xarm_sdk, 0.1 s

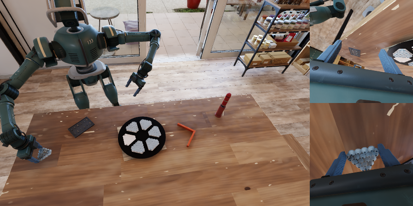R 546 -426 70, 1 9 -100, -97 25 1, 77. L 372 217 142, 0 -60 -80, 98 17 -13, 92. Base. Camera 1190 -64 983, -57 34 -75, 47 88 4
right.set_servo_cartesian([546.3, -425.8, 70.3, 179.3, 5.4, -104.6])
right.set_gripper_position(593)
left.set_servo_cartesian([371.8, 217.4, 141.6, -170.6, 36.0, 105.3])
left.set_gripper_position(708)
base.move(0.0, 0.0, 0.0)

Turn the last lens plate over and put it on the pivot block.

right.set_servo_cartesian([536.1, -385.2, 79.8, 178.9, 14.0, -96.0])
right.set_gripper_position(560)
left.set_servo_cartesian([385.9, 177.5, 151.9, -162.6, 50.0, 112.3])
base.move(0.0, -0.1, 0.0)
